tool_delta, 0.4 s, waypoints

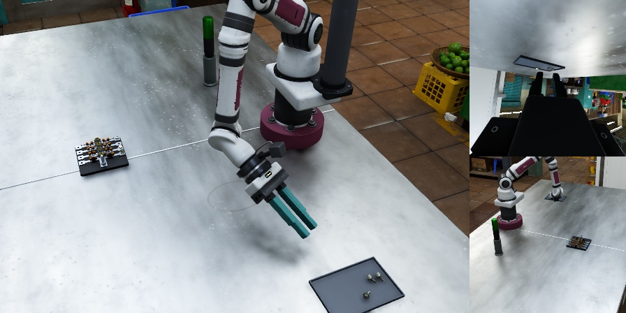R 142 671 601, 66 54 -52, 62 1 79, 18. Camera 728, 0 63 77, 100 0 0

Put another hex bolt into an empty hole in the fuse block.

R450507615480503488500
